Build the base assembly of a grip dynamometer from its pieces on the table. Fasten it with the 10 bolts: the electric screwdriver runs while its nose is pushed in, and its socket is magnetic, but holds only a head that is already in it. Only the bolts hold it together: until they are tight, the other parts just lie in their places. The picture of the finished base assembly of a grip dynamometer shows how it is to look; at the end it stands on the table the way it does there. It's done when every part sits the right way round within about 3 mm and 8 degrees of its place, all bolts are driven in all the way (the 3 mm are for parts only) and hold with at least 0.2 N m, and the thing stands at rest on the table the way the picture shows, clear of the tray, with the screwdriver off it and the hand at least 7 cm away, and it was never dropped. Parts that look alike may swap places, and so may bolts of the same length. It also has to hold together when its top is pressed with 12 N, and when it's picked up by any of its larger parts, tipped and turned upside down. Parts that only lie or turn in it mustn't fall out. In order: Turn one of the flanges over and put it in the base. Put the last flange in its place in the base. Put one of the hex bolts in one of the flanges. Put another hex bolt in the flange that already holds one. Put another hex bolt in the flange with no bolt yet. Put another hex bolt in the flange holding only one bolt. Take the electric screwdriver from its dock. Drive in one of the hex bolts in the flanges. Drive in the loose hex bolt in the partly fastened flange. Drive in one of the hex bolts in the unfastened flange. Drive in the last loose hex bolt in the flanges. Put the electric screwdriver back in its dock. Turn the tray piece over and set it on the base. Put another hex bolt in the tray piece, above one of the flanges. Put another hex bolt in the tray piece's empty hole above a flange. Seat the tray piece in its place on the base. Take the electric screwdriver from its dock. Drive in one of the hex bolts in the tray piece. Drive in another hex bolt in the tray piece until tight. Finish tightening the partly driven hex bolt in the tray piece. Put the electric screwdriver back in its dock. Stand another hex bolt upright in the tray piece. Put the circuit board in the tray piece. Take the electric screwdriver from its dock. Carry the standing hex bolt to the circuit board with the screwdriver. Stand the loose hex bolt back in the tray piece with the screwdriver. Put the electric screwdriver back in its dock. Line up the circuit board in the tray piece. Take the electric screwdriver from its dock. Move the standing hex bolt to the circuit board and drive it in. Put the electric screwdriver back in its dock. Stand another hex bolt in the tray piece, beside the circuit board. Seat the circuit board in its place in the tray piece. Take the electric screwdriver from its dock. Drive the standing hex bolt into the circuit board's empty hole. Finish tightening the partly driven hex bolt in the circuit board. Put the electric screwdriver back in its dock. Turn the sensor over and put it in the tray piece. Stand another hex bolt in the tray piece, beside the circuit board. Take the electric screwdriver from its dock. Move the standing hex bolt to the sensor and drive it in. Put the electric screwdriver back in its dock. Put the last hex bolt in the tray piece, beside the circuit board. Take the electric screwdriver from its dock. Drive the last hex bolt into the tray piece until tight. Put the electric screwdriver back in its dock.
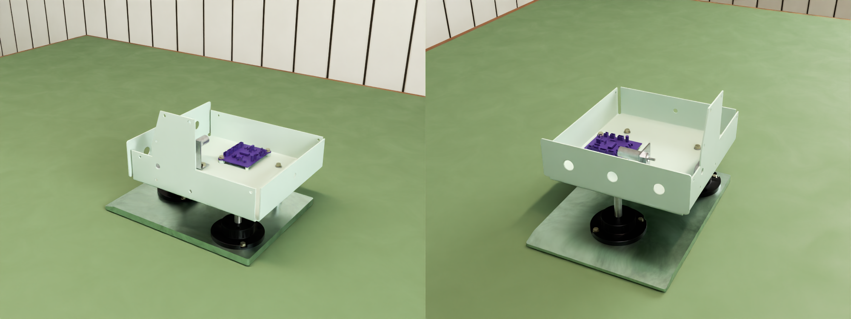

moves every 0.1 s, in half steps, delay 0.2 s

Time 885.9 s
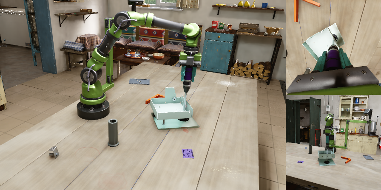C524 R555594506500600498599500489038e478531516

R435474430501452502500
R431482425501448502500
R431484425501446502500
R425486428500444500500
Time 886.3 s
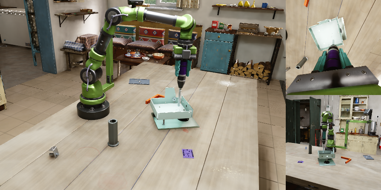C524 R543587493500600499598500521038e468526514

R420488432500444500500
R418488437500444500500
R419486439500444500500
R418482442498444501500
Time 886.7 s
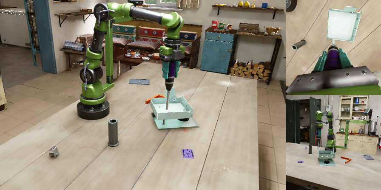C524 R529585480501600499584500554038e456523514

R414480443499444503500
R410482448501442502500
R408482453500440500500
R406480458500440500500
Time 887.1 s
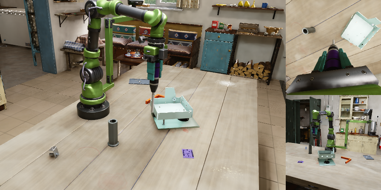C524 R511582468500600499555501583038e448521516

R403480461500438500500
R402480464500438500500
R406484469500440500500
R419494474501448502500
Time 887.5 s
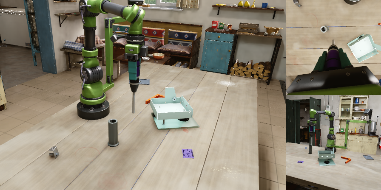C524 R490578459501600499514500599038e440521521

R437508481499460503500
R467520490498478501500
R491526495
hold
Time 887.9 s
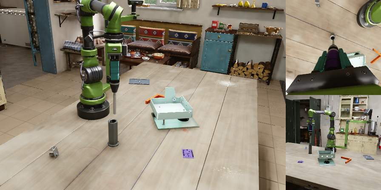C524 R474578454500600499480501598038e437521523

hold
R500498500
hold
hold
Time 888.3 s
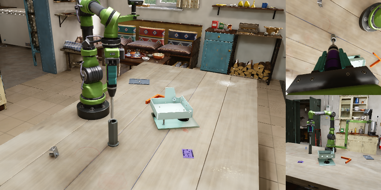C524 R474582454500600499479501598038e438521523

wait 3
R502502499
R502520499
R502540499
R500560500502500499500
R499572503
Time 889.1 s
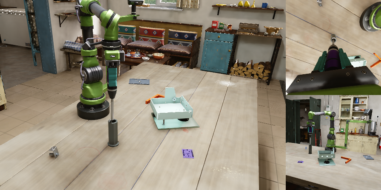C524 R475586454501600499479501598038e438521522

R499578503
R498576501
R500566500
R500552500
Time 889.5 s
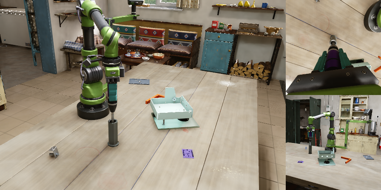C524 R474605454501600500479500598038e440521520

R500536500
R500522500
R500510500
hold
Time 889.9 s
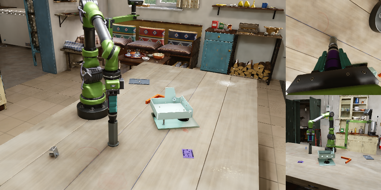C524 R474612454501600500479500598038e443521517

hold
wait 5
R500502500501500502514
R500502500501500502513
hold
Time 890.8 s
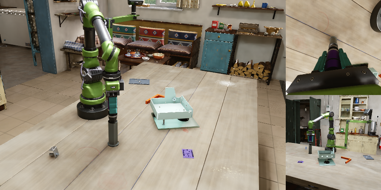C524 R475612454501600500479500598038e443521517

R500500500
R500494500500500500511
R502480499
R501462497
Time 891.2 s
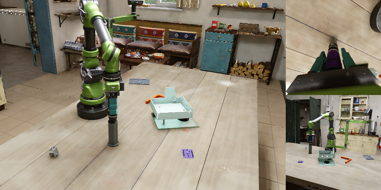C524 R474612454501600500479500598051e443521517

R501446497
R500436500
R499436503
R498444501
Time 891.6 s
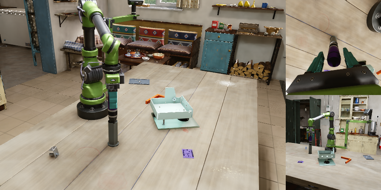C524 R475599454501600500479500598063e440521520

R500458500
R500472500
hold
hold
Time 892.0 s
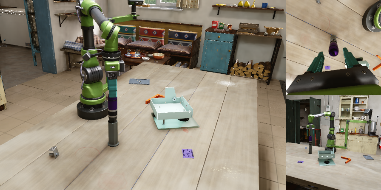C524 R474591454501600500479500598063e438521522

hold
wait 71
R503498501500498500503
R508490508
R515482515500496500496
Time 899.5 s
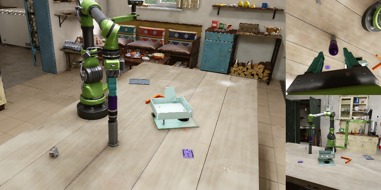C524 R474591454501600500479500598063e438521522

R532494534502492499500
R550514555504488498490
R562528569504484498500
R569530573504484498500
